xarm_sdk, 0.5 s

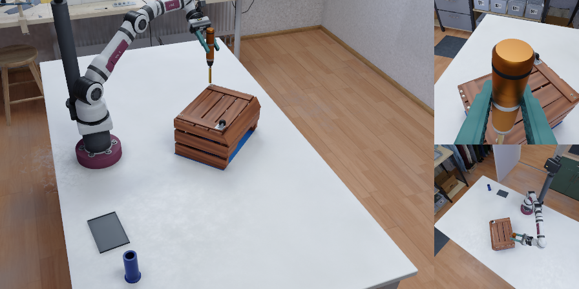R 482 73 342, 14 -87 -47, -99 -16 0, 31. Camera -82 -1475 1144, 28 74 -61, 94 -35 2
arm.set_servo_cartesian([482.1, 72.9, 341.9, -179.5, -61.8, -81.3])
arm.set_gripper_position(327)

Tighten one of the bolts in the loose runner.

arm.set_servo_cartesian([480.7, 73.7, 339.1, -179.6, -61.8, -81.3])
arm.set_gripper_position(0)
